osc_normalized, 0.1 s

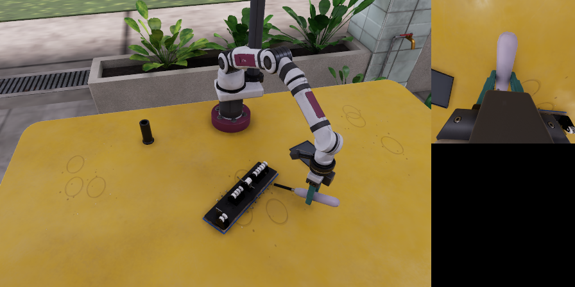R 500 156 53, -2 1 -100, 65 -76 -2, 30. Camera 1053 -237 860, -73 11 -68, 18 98 -2

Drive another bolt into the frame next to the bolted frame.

[-0.006, 0.001, -0.012, 0.000, 0.000, 0.000, 1.00]
